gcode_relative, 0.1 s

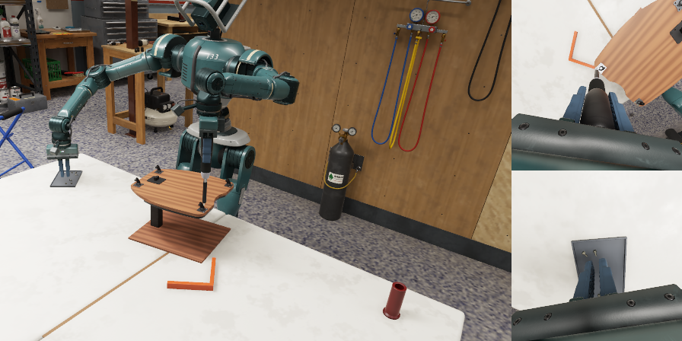R 494 -371 46, 0 0 -100, 77 -64 0, 10. L 557 377 366, 0 1 -100, -78 -63 -1, 35. Base. Camera 1405 1003 808, -80 -44 -41, -52 85 10

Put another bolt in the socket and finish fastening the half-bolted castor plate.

T1 G91 G1 X0.0 Y0.0 Z0.0 A0.0 B0.0 C0.0 S9.8
T2 G91 G1 X0.4 Y0.6 Z-3.5 A0.0 B0.0 C0.0 S20.4
